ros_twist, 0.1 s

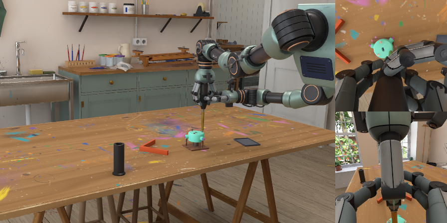R 657 58 225, 31 95 1, 95 -31 0, 30, tips 0 -23 145, 12 24 146, -12 25 146. L 660 61 205, 0 -1 -100, -28 -96 1, 24, tips 0 21 145, 12 -21 146, -12 -21 147. Base. Camera -747 1258 553, 80 -57 -21, -58 -82 3

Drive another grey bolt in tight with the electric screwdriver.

right_twist: {linear: {x: 0.000, y: 0.000, z: 0.000}, angular: {x: 0.00, y: 0.00, z: 0.00}}
right_gripper: {position: 0.016}
right_thumb: {thumb_x: 0.000, thumb_y: 0.000, thumb_z: 0.000}
right_index: {index_x: 0.000, index_y: 0.000, index_z: 0.000}
right_middle: {middle_x: 0.000, middle_y: 0.000, middle_z: 0.000}
left_twist: {linear: {x: 0.000, y: 0.000, z: 0.000}, angular: {x: 0.00, y: 0.00, z: 0.00}}
left_gripper: {position: 0.009}
left_thumb: {thumb_x: 0.000, thumb_y: 0.000, thumb_z: 0.000}
left_index: {index_x: 0.000, index_y: 0.000, index_z: 0.000}
left_middle: {middle_x: 0.000, middle_y: 0.000, middle_z: 0.000}
cmd_vel: {linear: {x: 0.000, y: 0.000}, angular: {z: 0.00}}
